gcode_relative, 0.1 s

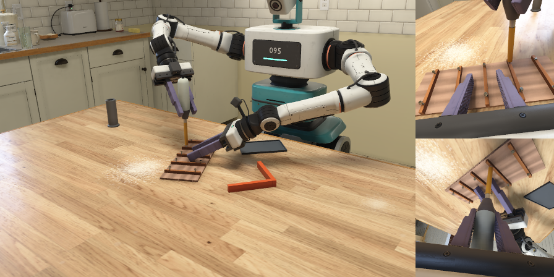R 564 -61 905, 27 66 -70, -93 38 0, 35. L 592 -12 784, 41 -78 -47, -89 -46 0, 48. Base. Camera 1455 799 1275, -71 -62 -35, -65 76 -3

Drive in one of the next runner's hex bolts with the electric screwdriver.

T1 G91 G1 X0.0 Y0.0 Z0.0 A0.0 B0.0 C0.0 S0.0
